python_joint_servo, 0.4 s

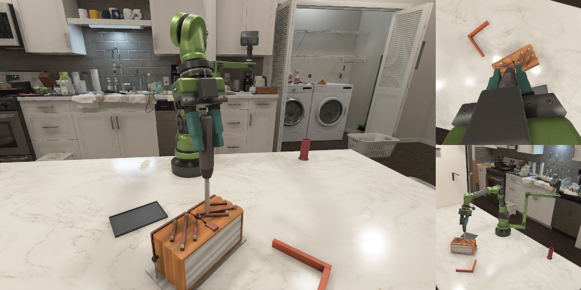R joints 16 16 -33 85 -2 75 -53, 374 -303 285, 32 -12 -94, -35 -94 0, 33. Camera 634 -599 417, -59 74 -33, 78 62 0
arm.servo_j([0.282, 0.274, -0.572, 1.488, -0.037, 1.317, -0.923])
arm.gripper.move(0.033)

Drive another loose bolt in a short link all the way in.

arm.servo_j([0.276, 0.275, -0.572, 1.511, -0.028, 1.286, -0.902])
arm.gripper.move(0.023)
